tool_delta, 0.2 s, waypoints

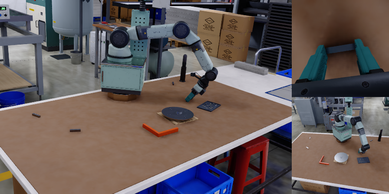R 330 720 1982, -48 84 25, 46 0 89, 51. Camera 739, 2 35 94, 100 -7 0

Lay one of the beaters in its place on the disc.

R500500500500497500490
